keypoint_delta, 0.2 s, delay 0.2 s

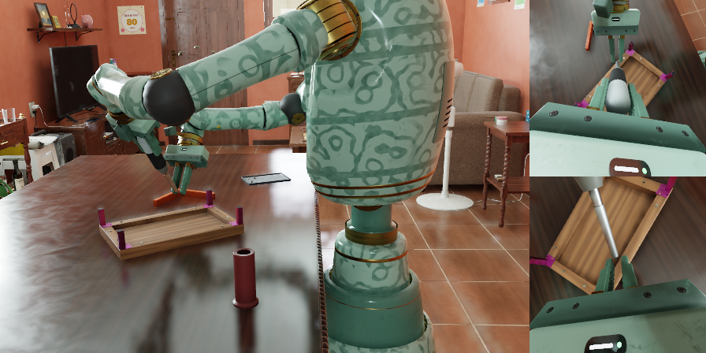R -241 398 1396, -19 80 -56, -94 2 34, 14. L -283 260 1280, 23 78 59, 85 14 -51, 32. Base. Camera 483, -1 26 97, 100 3 0

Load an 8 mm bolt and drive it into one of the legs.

R508487515498503503497499500 L503499500491499505507501495 B500500500
